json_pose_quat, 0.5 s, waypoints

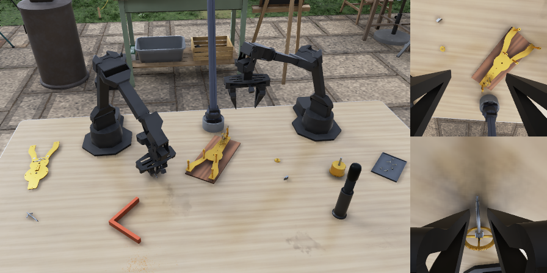R 298 -268 14, -29 -18 -94, 54 -84 0, 20. L 281 72 286, -1 1 -100, 1 -100 -1, 66. Camera 1282 -183 918, -79 9 -60, 11 99 0
{"right": {"position": [0.298, -0.268, 0.014], "rotation": [0.048, 0.944, 0.279, -0.167], "gripper": 0.020}, "left": {"position": [0.281, 0.072, 0.286], "rotation": [0.007, -1.000, -0.006, 0.003], "gripper": 0.066}}

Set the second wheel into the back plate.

{"right": {"position": [0.297, -0.269, 0.015], "rotation": [0.048, 0.944, 0.281, -0.167], "gripper": 0.021}}
